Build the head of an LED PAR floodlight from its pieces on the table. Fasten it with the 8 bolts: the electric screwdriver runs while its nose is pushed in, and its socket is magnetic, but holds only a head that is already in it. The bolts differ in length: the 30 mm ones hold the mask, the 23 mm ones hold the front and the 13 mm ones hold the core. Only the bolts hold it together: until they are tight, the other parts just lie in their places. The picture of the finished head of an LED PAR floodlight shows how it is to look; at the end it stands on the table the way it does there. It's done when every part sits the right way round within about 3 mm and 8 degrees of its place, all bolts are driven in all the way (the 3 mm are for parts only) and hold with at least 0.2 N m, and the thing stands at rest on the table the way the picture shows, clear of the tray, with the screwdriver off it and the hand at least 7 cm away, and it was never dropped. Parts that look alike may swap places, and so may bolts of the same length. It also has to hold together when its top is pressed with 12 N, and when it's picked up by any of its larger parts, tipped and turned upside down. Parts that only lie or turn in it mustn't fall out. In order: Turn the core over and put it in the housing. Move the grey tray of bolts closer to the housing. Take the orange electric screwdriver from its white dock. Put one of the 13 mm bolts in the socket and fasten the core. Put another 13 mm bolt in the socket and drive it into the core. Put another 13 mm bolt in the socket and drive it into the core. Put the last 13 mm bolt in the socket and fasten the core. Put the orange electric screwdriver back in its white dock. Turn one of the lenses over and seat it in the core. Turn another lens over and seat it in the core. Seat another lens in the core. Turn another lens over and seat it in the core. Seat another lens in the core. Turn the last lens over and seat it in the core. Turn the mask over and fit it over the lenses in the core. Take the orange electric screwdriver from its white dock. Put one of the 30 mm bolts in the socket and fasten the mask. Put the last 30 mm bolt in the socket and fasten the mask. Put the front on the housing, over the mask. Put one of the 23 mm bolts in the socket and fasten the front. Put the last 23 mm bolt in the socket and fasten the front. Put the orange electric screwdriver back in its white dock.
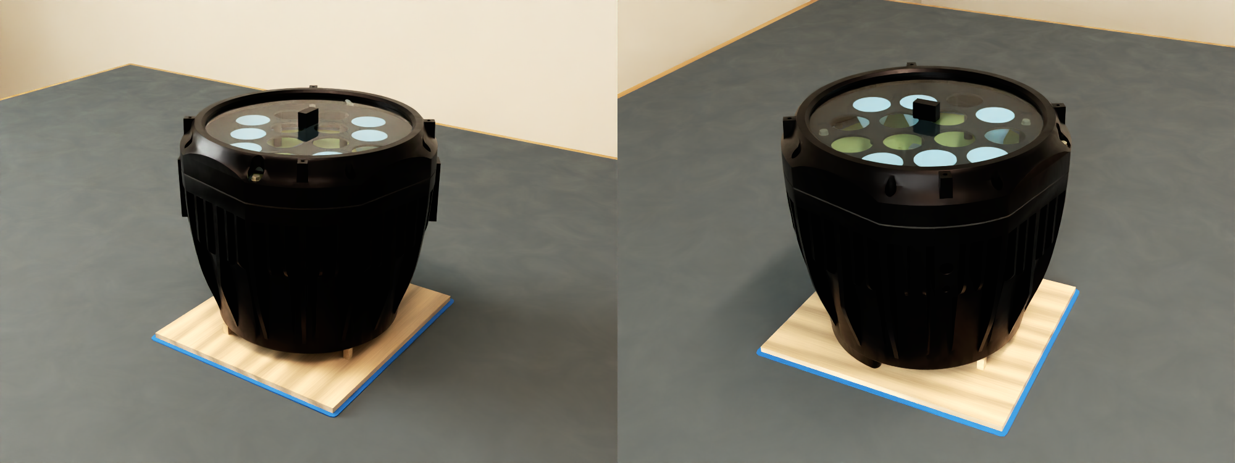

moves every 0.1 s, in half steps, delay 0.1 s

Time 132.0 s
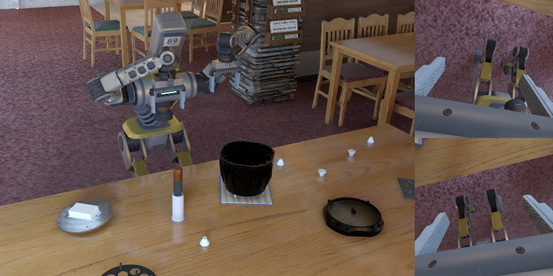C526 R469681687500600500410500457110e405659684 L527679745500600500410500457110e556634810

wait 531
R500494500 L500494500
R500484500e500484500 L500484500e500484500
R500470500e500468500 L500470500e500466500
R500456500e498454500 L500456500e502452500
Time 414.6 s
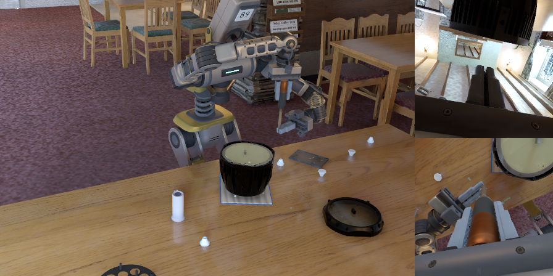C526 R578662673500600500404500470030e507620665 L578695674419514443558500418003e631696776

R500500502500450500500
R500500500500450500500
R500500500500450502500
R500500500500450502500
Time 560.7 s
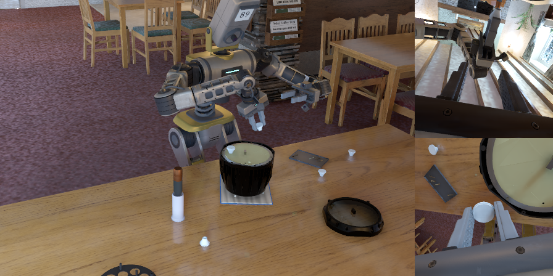C526 R556690666522596515418527449030e474655649 L586669694421500439561500421046e635692795

R477534479477502534500
R483536485483502527500
R490532490488502518500
R494528497494500509500
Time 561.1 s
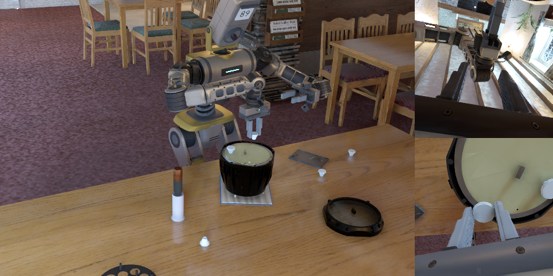C526 R552696663503600502414503449030e480653648 L586669694421500439561500421046e635692795

R496522499
R498514500
R498508500
hold
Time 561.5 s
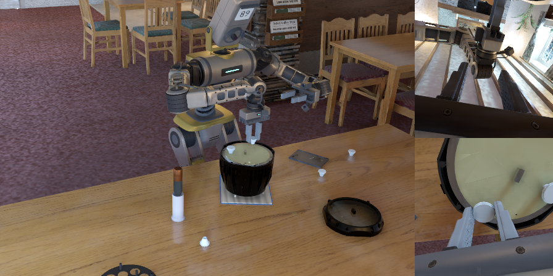C526 R552701663500600501414501449030e481655648 L586669694421500439561500421046e635692795

R500500500
hold
hold
hold
R500500500
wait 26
R500506500
R500518500
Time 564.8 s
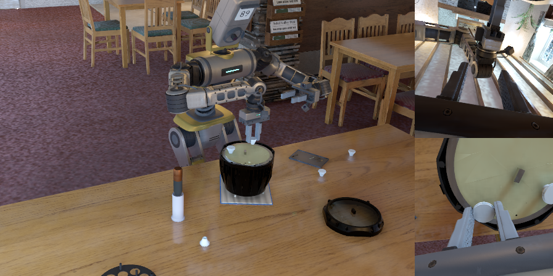C526 R552701662500600501414501449030e481655648 L586669694421500439561500421046e635692795

R500524500
R500514500
hold
R500502500
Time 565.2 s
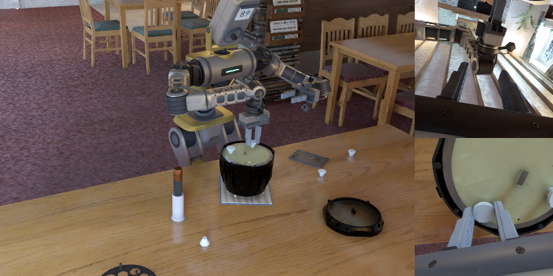C526 R552704663500600500414501449030e481656648 L586669694421500439561500421046e635692795

hold
hold
hold
R500502500500500500515
R500502500500500500508
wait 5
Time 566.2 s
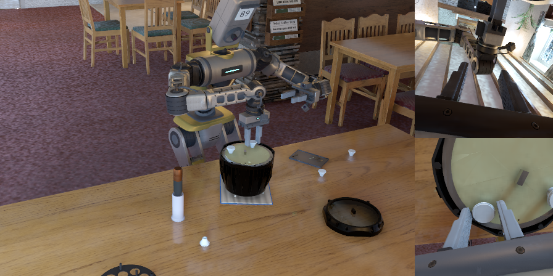C526 R552704663500600501414501449038e481657648 L586669694421500439561500421046e635692795

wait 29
R500496500
R500490500
R500478500
R500468500
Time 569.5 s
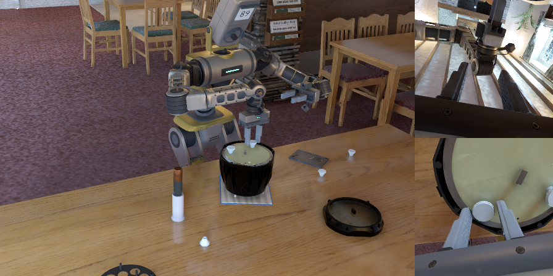C526 R552702663500600501414501449038e481656648 L586669694421500439561500421046e635692795

R500462500
R500462500
R500470500
R500478500
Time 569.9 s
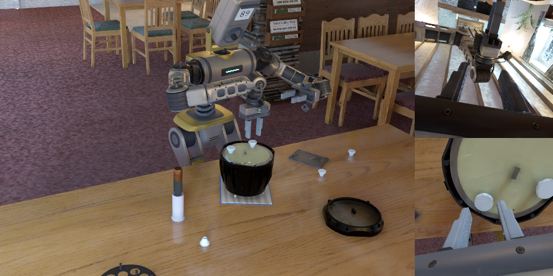C526 R552694663501600501414501449038e482652648 L586669694421500439561500421046e635692795

R500488500
hold
hold
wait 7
R498500498 B500500497
